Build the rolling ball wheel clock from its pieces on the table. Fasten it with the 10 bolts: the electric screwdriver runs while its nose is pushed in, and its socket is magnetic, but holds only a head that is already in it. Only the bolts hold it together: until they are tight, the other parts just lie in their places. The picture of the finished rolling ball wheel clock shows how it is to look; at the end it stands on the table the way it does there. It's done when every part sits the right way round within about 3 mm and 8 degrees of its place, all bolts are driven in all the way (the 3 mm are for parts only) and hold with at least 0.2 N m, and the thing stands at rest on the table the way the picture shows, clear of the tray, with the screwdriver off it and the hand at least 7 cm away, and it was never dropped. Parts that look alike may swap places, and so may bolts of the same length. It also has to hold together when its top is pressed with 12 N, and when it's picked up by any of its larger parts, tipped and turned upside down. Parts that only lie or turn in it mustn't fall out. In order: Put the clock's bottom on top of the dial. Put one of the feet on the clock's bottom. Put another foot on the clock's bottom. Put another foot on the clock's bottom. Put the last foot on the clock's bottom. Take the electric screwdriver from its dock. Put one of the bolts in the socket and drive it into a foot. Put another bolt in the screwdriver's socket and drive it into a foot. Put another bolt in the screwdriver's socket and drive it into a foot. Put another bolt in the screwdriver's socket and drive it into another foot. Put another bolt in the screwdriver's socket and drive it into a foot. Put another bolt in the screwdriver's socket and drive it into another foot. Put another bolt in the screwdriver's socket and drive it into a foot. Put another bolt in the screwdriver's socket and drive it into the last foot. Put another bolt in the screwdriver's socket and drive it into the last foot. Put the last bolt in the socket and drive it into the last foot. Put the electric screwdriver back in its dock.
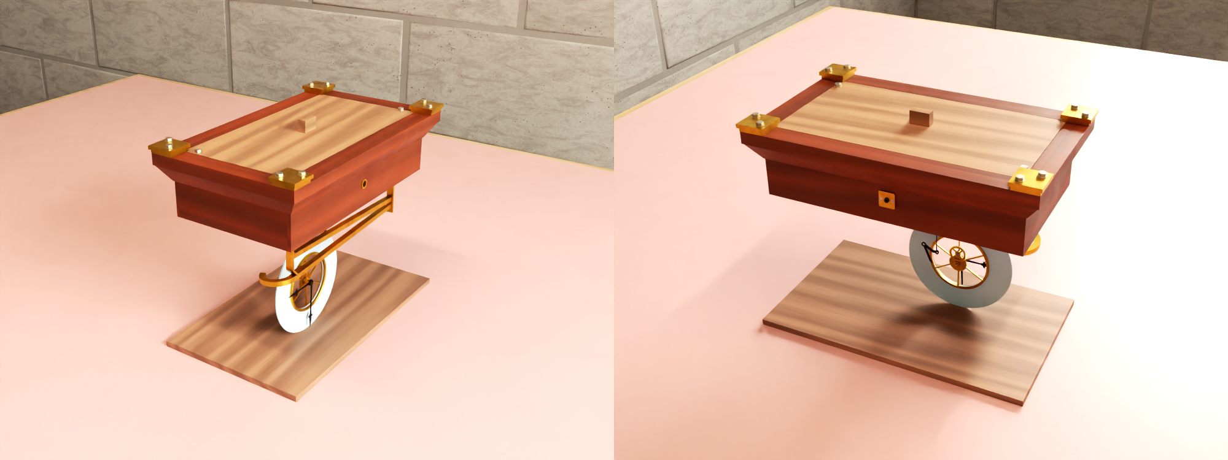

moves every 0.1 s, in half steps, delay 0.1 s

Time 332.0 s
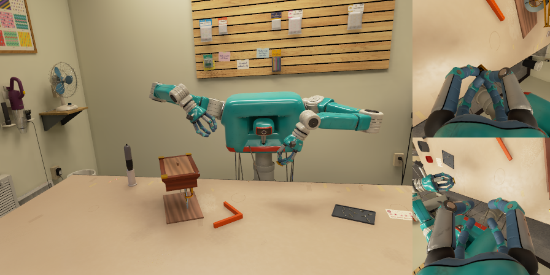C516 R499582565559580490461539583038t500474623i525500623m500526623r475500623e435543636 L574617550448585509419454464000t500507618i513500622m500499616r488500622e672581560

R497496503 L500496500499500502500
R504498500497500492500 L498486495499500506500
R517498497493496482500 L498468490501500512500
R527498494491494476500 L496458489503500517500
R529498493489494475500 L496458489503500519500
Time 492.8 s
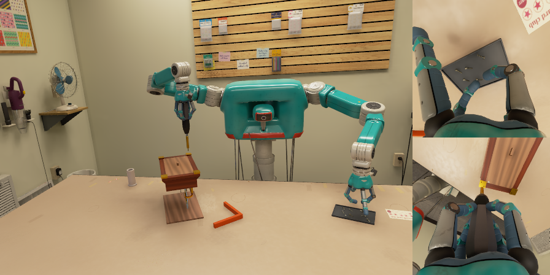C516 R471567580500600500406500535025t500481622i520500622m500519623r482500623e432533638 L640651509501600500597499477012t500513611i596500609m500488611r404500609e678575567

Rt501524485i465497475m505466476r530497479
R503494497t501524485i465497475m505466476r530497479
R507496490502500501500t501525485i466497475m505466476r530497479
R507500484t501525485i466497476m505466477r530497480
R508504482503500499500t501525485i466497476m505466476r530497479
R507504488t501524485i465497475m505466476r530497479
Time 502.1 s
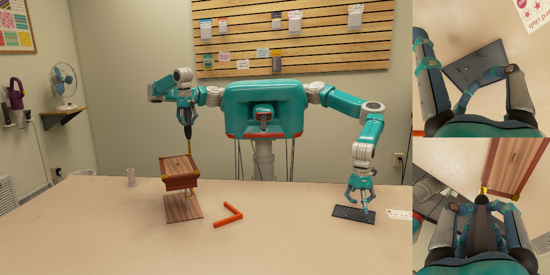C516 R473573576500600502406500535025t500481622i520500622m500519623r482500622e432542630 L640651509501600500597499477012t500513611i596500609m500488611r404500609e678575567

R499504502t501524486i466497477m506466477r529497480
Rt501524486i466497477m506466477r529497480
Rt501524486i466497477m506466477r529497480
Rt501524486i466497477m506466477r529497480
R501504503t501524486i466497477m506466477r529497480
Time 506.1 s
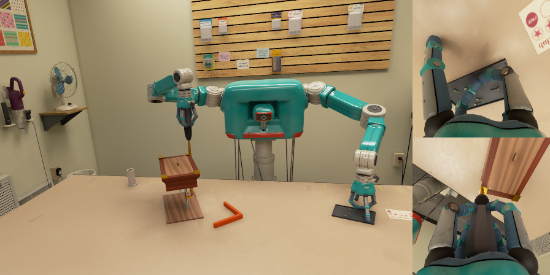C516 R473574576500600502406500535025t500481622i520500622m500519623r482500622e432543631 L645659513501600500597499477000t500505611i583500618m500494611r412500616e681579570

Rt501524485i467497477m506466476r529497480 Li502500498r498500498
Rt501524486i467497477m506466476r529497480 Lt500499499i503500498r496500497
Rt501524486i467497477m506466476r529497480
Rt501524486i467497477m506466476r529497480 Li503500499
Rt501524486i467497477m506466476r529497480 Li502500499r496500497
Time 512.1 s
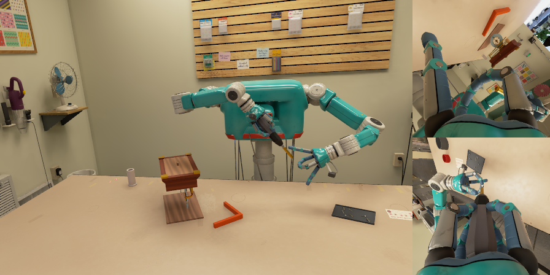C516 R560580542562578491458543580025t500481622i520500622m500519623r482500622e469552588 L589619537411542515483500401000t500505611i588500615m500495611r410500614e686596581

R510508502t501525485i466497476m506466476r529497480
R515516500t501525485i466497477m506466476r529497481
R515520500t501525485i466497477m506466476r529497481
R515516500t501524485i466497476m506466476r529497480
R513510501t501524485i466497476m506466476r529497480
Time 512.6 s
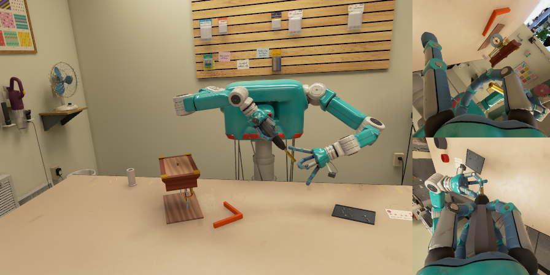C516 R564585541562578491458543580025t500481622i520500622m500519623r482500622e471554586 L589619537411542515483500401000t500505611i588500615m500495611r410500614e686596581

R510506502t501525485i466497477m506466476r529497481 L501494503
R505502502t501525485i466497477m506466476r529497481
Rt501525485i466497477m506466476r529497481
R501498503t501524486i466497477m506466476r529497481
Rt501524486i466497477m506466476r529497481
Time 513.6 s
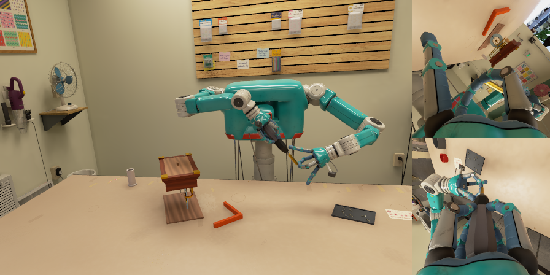C516 R566588541562578491458543580025t500481622i520500622m500519623r482500622e473555586 L589619537411542515483500401000t500506611i589500615m500494611r410500614e686596581

Rt501524485i467497477m506466476r529497481
R501496503t501524485i466497477m506466476r529497481
R501498503t501525485i466497477m506466476r529497481
R504500502t501525485i466497477m506466476r529497481
R502500501487482501500t501525485i466497477m506466476r529497481
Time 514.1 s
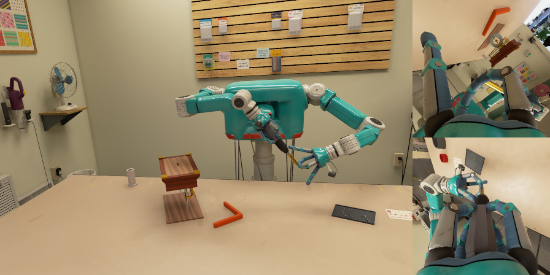C516 R566588541562578491458543580025t500481622i520500622m500519623r482500622e473555586 L589619537411542515483500401000t500506611i589500615m500494611r410500614e686596582

R499496502465456504500t501524485i467497477m506466476r529497481
R499494502465454504500t501524485i466497477m506466476r529497481
R502496501477470503500t501525485i466497477m506466476r529497481
R502496501474468504500t501525485i466497477m506466476r529497481
R499494502463452505500t501525485i466497477m506466476r529497481
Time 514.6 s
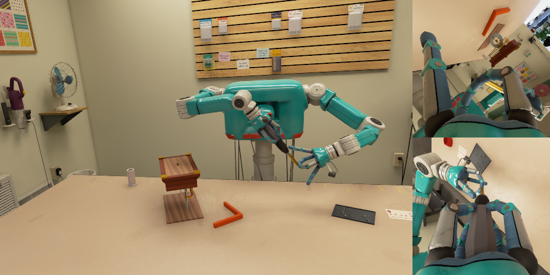C516 R566588541562578492433558546025t500481622i520500622m500519623r482500622e474557585 L589619537411542515483500401000t500506611i589500615m500494611r410500614e686596582

R499496502464454506500t501525485i466497476m506466476r529497481
R501498503477470503500t501525485i466497476m506466476r529497481
R501498503475468502500t501524485i466497476m506466476r529497481
R499494502463452505500t501524485i466497476m506466476r529497481
R501494503464454506500t501525485i466497476m506466476r529497481
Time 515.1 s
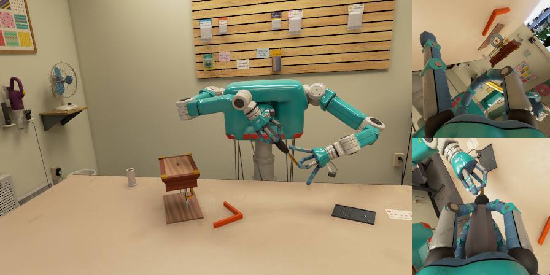C516 R566588541561579493421561496025t500481622i520500622m500519623r482500622e474559585 L589619537411542515483500401000t500506611i589500615m500494611r410500614e686596582

R503498503476470505500t501525485i466497476m506466476r529497481
R503500503484480502500t501525485i466497476m506466476r529497481
R503500503485480500500t501524486i466497476m506466476r529497481
R501496503488486501500t501524486i466497476m506466476r529497481
R498492504496494500500t501525485i466497476m506466476r529497481
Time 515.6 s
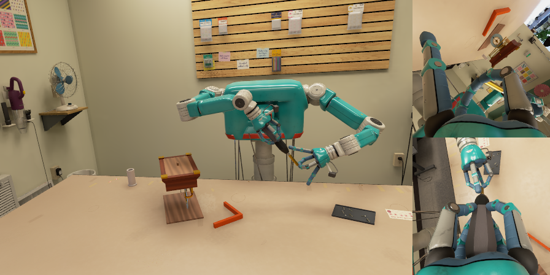C516 R566588541560579492423556469025t500481622i520500622m500519623r482500622e475559585 L589619537411542515483500401000t500506611i589500614m500494611r410500614e686596582

R497490503t501525485i465497476m506466476r529497481
R494486504t501525485i466497476m506466476r529497481
R491480505t501525485i466497476m506466476r529497481
R489478504t501525485i466497476m506466476r529497481
R489478504t501524485i465497475m506466475r529497480 L499500502m500501499
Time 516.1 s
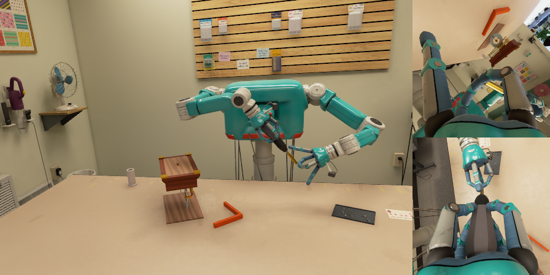C516 R564586541560579493423556468025t500481622i520500622m500519623r482500622e473558585 L589619537411542515483500401000t500505610i589500614m500496610r410500614e686596581

R489480504t501524485i465497475m506466475r529497480 Lm500501500
R492484503t501524486i466497476m506466476r529497481
Rt501524485i466497476m506466475r529497480 L501496503
Rt501525485i466497476m506466476r529497481
Rt501525485i466497476m506466476r529497481
Rt501524486i466497476m506466476r529497481
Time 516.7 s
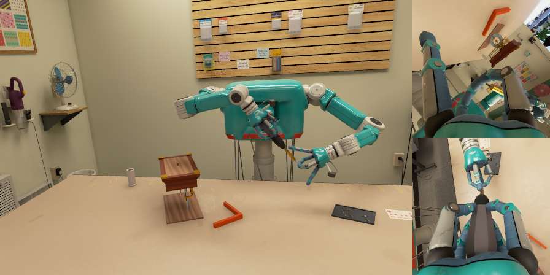C516 R563583542561579493423556468025t500481622i520500622m500519623r482500622e472557586 L589619537411542515483500401000t500505610i590500614m500496610r410500614e686596581

Rt501524486i466497476m506466476r529497481
Rt501524486i466497476m506466476r529497481
Rt501525485i466497476m506466476r529497481
Rt501525485i466497476m506466476r529497481
Rt501524485i466497475m506466475r529497480
Rt501524486i466497476m506466476r529497481
Rt501524486i466497476m506466476r529497481
Rt501525485i466497476m506466476r529497481
Rt501525485i466497476m506466476r529497481
Rt501524485i466497475m506466475r529497480
Rt501524486i466497476m506466476r529497481
Rt501524486i466497476m506466476r529497481
Rt501525485i466497476m506466476r529497481
Rt501525485i466497476m506466476r529497481
Rt501524485i466497475m506466475r529497480
R498492504t501524486i466497476m506466476r529497481 L502498501
R492488503t501524486i466497476m506466476r529497481 L506498501
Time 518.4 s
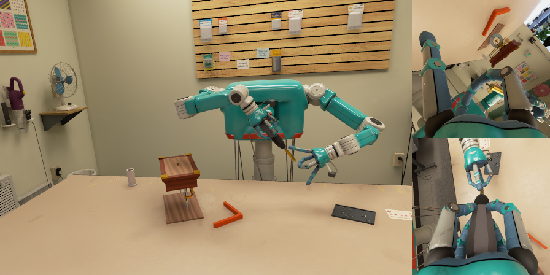C516 R563583542561579493423556468025t500481622i520500622m500519623r482500622e472557586 L589619537411542515483500401000t500505610i590500614m500496610r410500614e686596581

R482478505t501525485i466497476m506466476r529497481 L514498498
R474466510499500502500t501525485i466497476m506466476r529497481 L527500494502498496500
R461454513t501524485i466497475m506466475r529497480 L537502490506496492500i503500498r497500498
R448450519503504503500t501524486i466497476m506466476r529497481 L542504484513490486500t500502500i503500497m500498500r497500497
R433450523506508507500t501524486i466497476m506466476r529497481 L545508476522484479500t500507501i503500497m500492501r497500497
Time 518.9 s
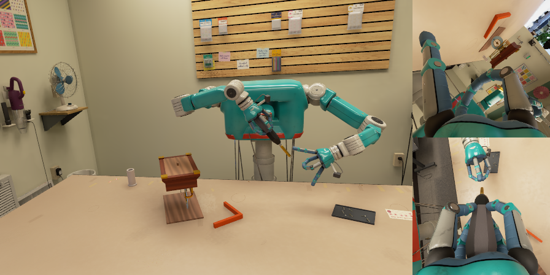C516 R555576543560580492422555469025t500481622i520500622m500519623r482500622e466552589 L595620535412545515486504401000t500505610i591500613m500496610r409500613e690593582

R425458530508510512500t501525485i466497475m506466475r529497480 L545514472531476470500t500510501i505500495m500489501r495500495
R420468537511514516500t501525485i465497475m506466475r529497480 L545518467534470463500i505500496
R417472540512516516500t501524485i466497475m506466475r529497480 L542518464536466459500t500505500
R414474541512516516500t501524486i466497476m506466476r529497481 L542518464536464459500r498500499
R412476540512516518500t501524486i466497476m506466476r529497481 L544516465533460460500
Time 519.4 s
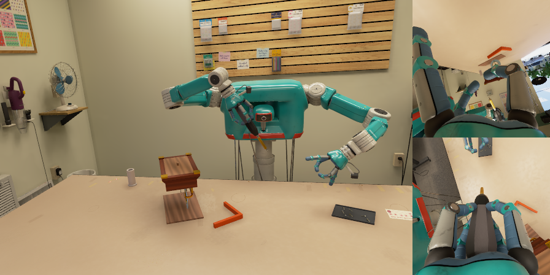C516 R533567552548588493413546484025t500481622i520500622m500519623r482500622e453544600 L608626526427567510518534408017t500515611i597500608m500485611r404500609e690582577

R417476540512518518500t501525485i466497475m506466475r529497480 L543516467530458461500
R419478541512518518500t501525485i465497476m506466476r529497481 L543520462528454462500
R419482541512518518500t501524485i466497475m506466475r529497480 L541524461526452461500
R419488541510518517500t501524486i466497476m506466476r529497481e466476553 L539522461523450462500
R419492541507518518500t501524485i466497476m506466475r529497480 L539520461519450462500
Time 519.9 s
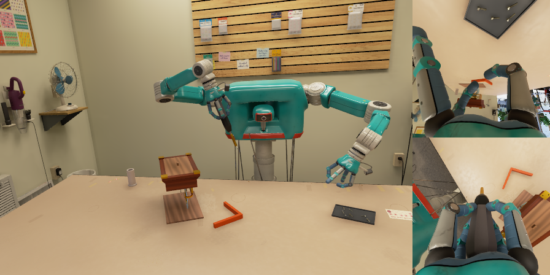C516 R509563562531595496405531504025t500481622i520500622m500519623r482500622e443537613 L621633515452588506567541438018t500516611i596500608m500484611r404500608e685574570

R418496542509518519500t501525485i466497476m506466476r529497481 L539520461514448463500
R420500541509518519500t501525485i466497476m506466476r529497481 L537522462512446464500
R413496543506520520500t501524486i466497476m506466476r529497481 L539520461507444464500
R408492545505520519500t501524486i466497476m506466476r529497481 L538518464504446467500
R413496543503518517500t501524486i466497476m506466476r529497481 L535524470502452470500
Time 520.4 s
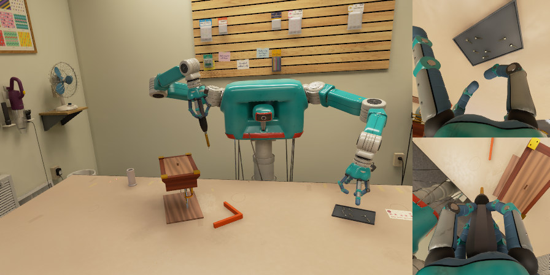C516 R485564573512599498404512523025t500481622i520500622m500519623r482500622e434534630 L632640503483599501598517486018t500516611i596500608m500484611r404500609e675570564

R428502534504514515500t501525485i466497475m506466475r529497480 L528532475501460474500
R446506524503512512500t501525485i466497476m506466476r529497481 L521536481501470483500
R464508517502508510500t501524486i466497476m506466476r529497481 L514530489500482489500
R484506512t501524486i466497476m506466476r529497481 L508522497
R497504507t501524486i466497476m506466476r529497481 L504516502
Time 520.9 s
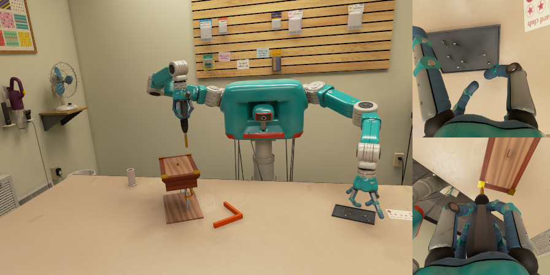C516 R468566580501600500406501534025t500481622i520500622m500519623r482500622e431534639 L639649497501600500599499515018t500516611i596500608m500484611r404500609e666574561

R501500503t501524485i466497475m506466475r529497480
Rt501524485i466497475m506466475r529497480
Rt501524486i466497476m506466476r529497481
R501494503499502502500t501524486i466497476m506466476r529497481
Rt501524486i466497476m506466476r529497481 L501496503
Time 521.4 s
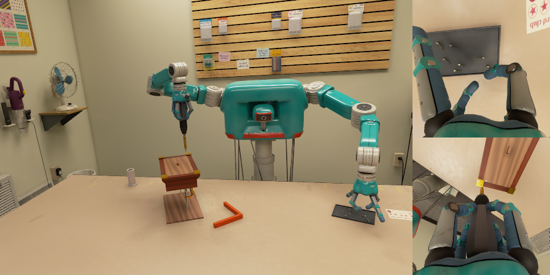C516 R468567581501600500406501534025t500481622i520500622m500519623r482500622e431534639 L639651498501600500599499515018t500516611i596500608m500484611r404500609e666575561

R501494503500500500500t501525485i466497475m506466475r529497480
Rt501525485i466497475m506466475r529497480
Rt501524486i466497476m506466476r529497481
Rt501524486i466497476m506466476r529497481
Rt501524486i466497476m506466476r529497481
Rt501524485i466497475m506466475r529497480
Rt501525485i466497475m506466475r529497480
Rt501524486i466497476m506466476r529497481
Rt501524486i466497476m506466476r529497481
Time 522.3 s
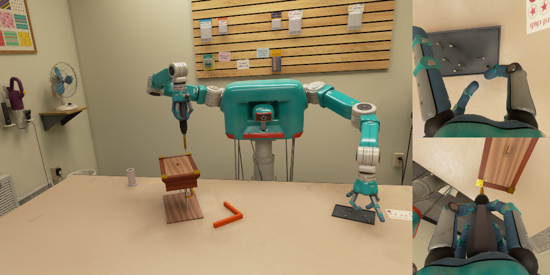C516 R468568581500600500406500535025t500481622i520500622m500519623r482500622e431534639 L639651498501600500599499515018t500516611i596500608m500484611r404500609e666575561

Rt501524486i466497476m506466476r529497481
Rt501524485i466497475m506466475r529497480
Rt501525485i466497475m506466475r529497480
R502494501t501524485i466497476m506466475r529497481
R505496498t501524486i466497476m506466476r529497481
R508498497t501524486i466497476m506466476r529497481
R507500499t501524485i466497475m506466475r529497480
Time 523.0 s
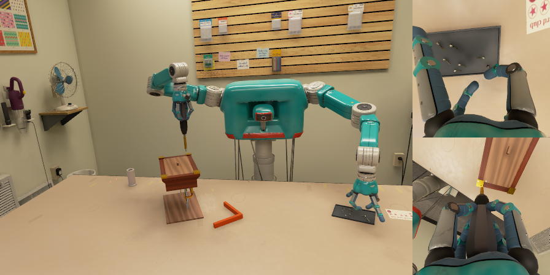C516 R469568580500600500406500535025t500481622i520500622m500519623r482500622e432534638 L639651498501600500599499515018t500516611i596500608m500484611r404500609e666575561

R504502500t501524485i466497475m506466475r529497480
R502502501t501524485i466497476m506466475r529497481
R502500501t501524485i466497476m506466475r529497481
Rt501524486i466497476m506466476r529497481
Rt501524486i466497476m506466476r529497481
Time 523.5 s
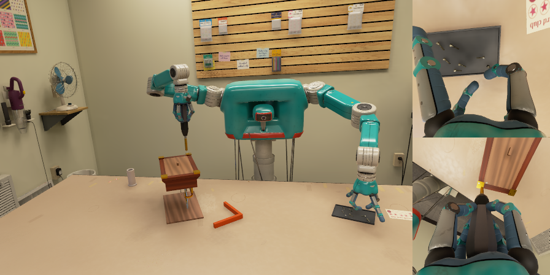C516 R470570579500600500406500535025t500481622i520500622m500519623r482500622e432535638 L639651498501600500599499515018t500516611i596500608m500484611r404500609e666575561

Rt501524485i466497475m506466475r529497480
Rt501524485i466497475m506466475r529497480
Rt501524485i466497476m506466475r529497481
Rt501524485i466497476m506466475r529497481
Rt501524486i466497476m506466476r529497481
Rt501524486i466497476m506466476r529497481
Rt501524485i466497475m506466475r529497480
Rt501524485i466497475m506466475r529497480
R503494503t501524485i466497476m506466475r529497481
R503496503t501524485i466497476m506466475r529497481
R503498503t501524486i466497476m506466476r529497481
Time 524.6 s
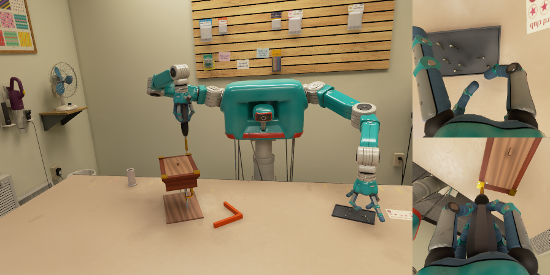C516 R470570579500600500406500535025t500481622i520500622m500519623r482500622e431535638 L639651498501600500599499515018t500516611i596500608m500484611r404500609e666575561

R501498503t501524486i466497476m506466476r529497481
R501498503t501524485i466497476m506466475r529497480
Rt501524485i466497476m506466475r529497481
R499498502t501524485i466497476m506466475r529497480
Rt501524486i466497477m506466476r529497481
Rt501524486i466497476m506466475r529497481
Rt501524486i466497476m506466476r529497481
Rt501524486i466497476m506466475r529497481
Rt501524486i466497477m506466476r529497481
R501496503t501524486i466497477m506466476r529497481
Rt501524486i466497476m506466475r529497481
Rt501524485i466497476m506466475r529497480
Rt501524486i466497477m506466476r529497481
Rt501524486i466497477m506466476r529497481e496526489
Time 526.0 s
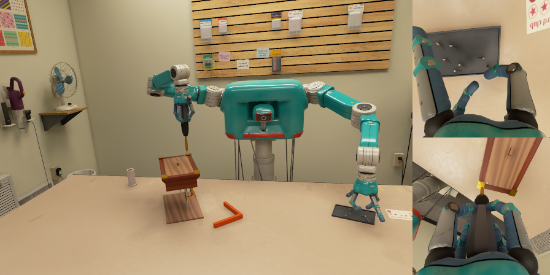C516 R470570580500600500406500535025t500481622i520500622m500519623r482500622e431535638 L639651498501600500599499515018t500516611i596500608m500484611r404500609e666575561

Rt501524486i466497477m506466476r529497481
Rt501524485i466497476m506466475r529497480
Rt501524486i466497476m506466476r529497481
Rt501524486i466497476m506466475r529497481
Rt501524486i466497477m506466476r529497481
Rt501524486i466497477m506466476r529497481
Rt501524485i466497476m506466475r529497480
Rt501524485i466497476m506466475r529497480
R497496501t501524485i466497476m506466475r529497480
R496496500t501524486i466497477m506466476r529497481
R494496499t501524486i466497476m506466476r529497481
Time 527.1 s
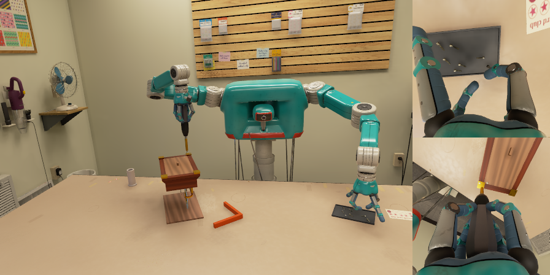C516 R470570579500600500406500535025t500481622i520500622m500519623r482500622e431538637 L639651498501600500599499515018t500516611i596500608m500484611r404500609e666575561

Rt501524486i466497476m506466476r529497481
R501494503t501524486i466497476m506466476r529497481
R509494504t501524486i466497476m506466476r529497481
R512496503t501524486i466497476m506466476r529497481
R508496501t501524485i466497476m506466475r529497480
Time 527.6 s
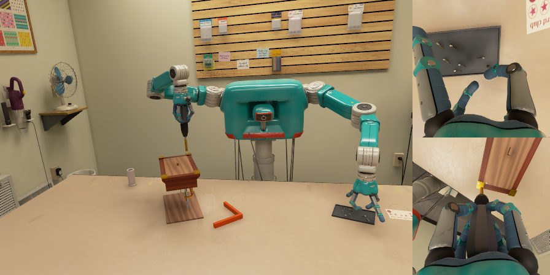C516 R470570579500600500406500535025t500481622i520500622m500519623r482500622e431539636 L639651498501600500599499515018t500516611i596500608m500484611r404500609e666575561

Rt501525484i466497476m506466475r529497480
R498496504t501525485i466497477m506466476r529497481
R496496505t501524485i466497476m506466475r529497480
Rt501524485i466497476m506466475r529497480
R499496502t501524486i466497476m506466476r529497481
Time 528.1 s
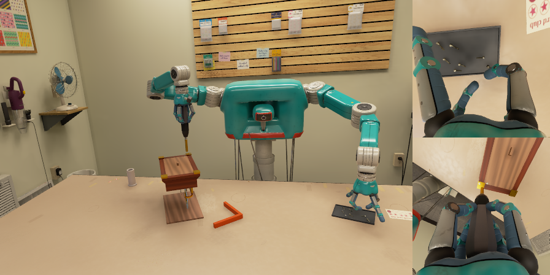C516 R470571580500600500406500535025t500481622i520500622m500519623r482500622e431539637 L639651498501600500599499515018t500516611i596500608m500484611r404500609e666575561

Rt501524485i466497476m506466475r529497480
Rt501524485i466497476m506466475r529497480
Rt501524485i466497476m506466475r529497480
Rt501524485i466497476m506466475r529497480
Rt501524485i466497476m506466475r529497480e498524490
Rt501524485i466497476m506466475r529497480
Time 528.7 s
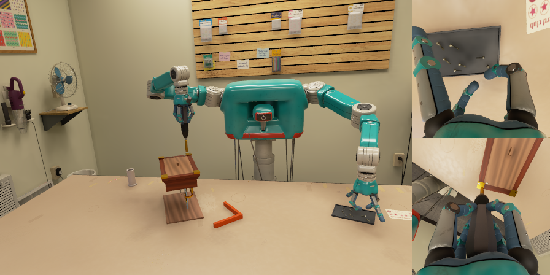C516 R470571579500600500406500535025t500481622i520500622m500519623r482500622e431541636 L639651498501600500599499515018t500516611i596500608m500484611r404500609e666575561

Rt501524485i466497476m506466475r529497480
R501492503t501524485i466497476m506466475r529497480
Rt501524486i466497476m506466476r529497481
Rt501524485i466497476m506466475r529497480
Rt501524485i466497476m506466475r529497480
Rt501524485i466497476m506466475r529497480
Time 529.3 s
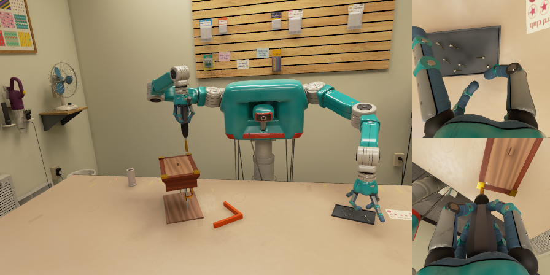C516 R470571579500600500406500535025t500481622i520500622m500519623r482500622e431542635 L639651498501600500599499515018t500516611i596500608m500484611r404500609e666575561

Rt501524485i466497476m506466475r529497480
Rt501524485i466497476m506466475r529497480
R501496503t501524485i466497476m506466475r529497480
R501500503t501524485i466497476m506466475r529497480
R501504503t501524485i466497476m506466475r529497480
R501504503t501524485i466497476m506466475r529497480
R501504503t501524486i466497477m506466476r529497481
R499502502t501524486i466497477m506466476r529497481
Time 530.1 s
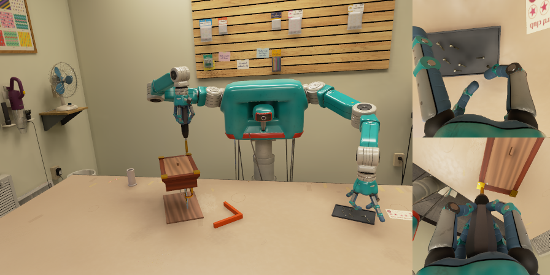C516 R470572580500600500406500535025t500481622i520500622m500519623r482500622e430542636 L639651498501600500599499515018t500516611i596500608m500484611r404500609e666575561

Rt501524486i466497477m506466476r529497481
Rt501524486i466497477m506466476r529497481
Rt501524486i466497477m506466476r529497481e499510497
R499504502t501524486i466497477m506466476r529497481
Rt501524486i466497477m506466476r529497481
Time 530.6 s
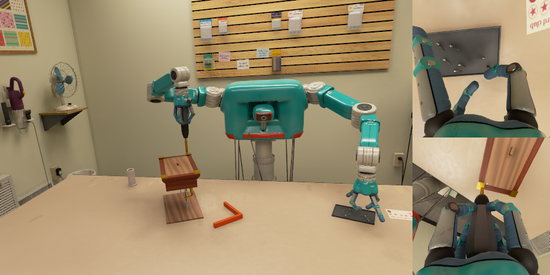C516 R470573580500600500406500535025t500481622i520500622m500519623r482500622e430543635 L639651498501600500599499515018t500516611i596500608m500484611r404500609e666575561

Rt501524486i466497477m506466476r529497481
R501502503t501524486i466497477m506466476r529497481
Rt501524486i466497477m506466476r529497481
Rt501524486i466497477m506466476r529497481
R499504502t501524486i466497477m506466476r529497481
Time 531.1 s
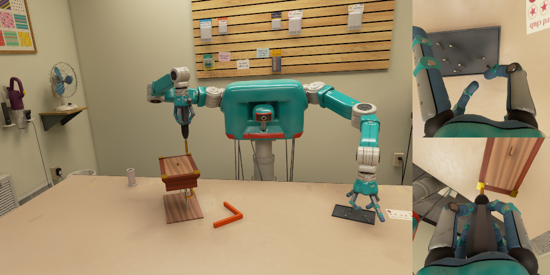C516 R470573580500600500406500535025t500481622i520500622m500519623r482500622e430543635 L639651498501600500599499515018t500516611i596500608m500484611r404500609e666575561

Rt501524486i466497477m506466476r529497481
Rt501524486i466497477m506466476r529497481
Rt501524486i466497477m506466476r529497481
Rt501524486i466497477m506466476r529497481
R501504503t501524486i466497477m506466476r529497481
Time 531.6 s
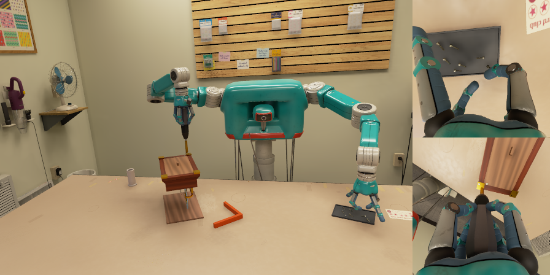C516 R470573580500600500406500535025t500481622i520500622m500519623r482500622e430543636 L639651498501600500599499515018t500516611i596500608m500484611r404500609e666575561

Rt501524486i466497477m506466476r529497481
Rt501524486i467497477m506466476r529497481
Rt501524486i467497477m506466476r529497481
R499504502t501524486i466497477m506466476r529497481
Rt501524486i466497477m506466476r529497481
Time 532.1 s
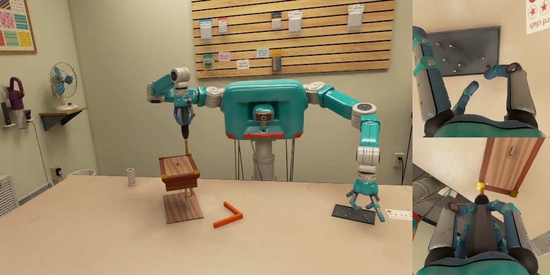C516 R470573580500600500406500535025t500481622i520500622m500519623r482500622e430544636 L639651498501600500599499515018t500516611i596500608m500484611r404500609e666575561

Rt501524486i466497477m506466476r529497481
Rt501524486i466497477m506466476r529497481
Rt501524486i466497477m506466476r529497481
Rt501524486i466497477m506466476r529497481
R499504502t501524486i466497477m506466476r529497481
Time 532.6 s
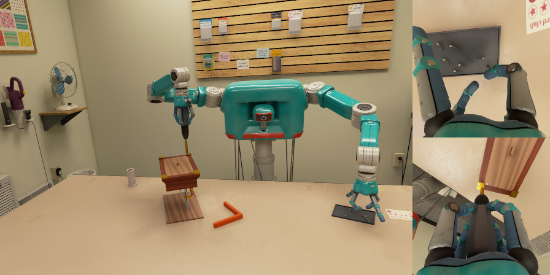C516 R470573580500600500406500535025t500481622i520500622m500519623r482500622e430544636 L639651498501600500599499515018t500516611i596500608m500484611r404500609e666575561

Rt501524486i466497477m506466476r529497481
Rt501524486i466497477m506466476r529497481 L499498502t500499500m500501500
Rt501524486i466497477m506466476r529497481 L502504505500496500500t500497499i499500501m500504498r501500501
Rt501524486i466497477m506466476r529497481 L506512511500494500500t500496498i496500504m500506497r504500503
R501504503t501524486i466497477m506466476r529497481 L510522517500492500500t500499500i500500499m500501500r500500499
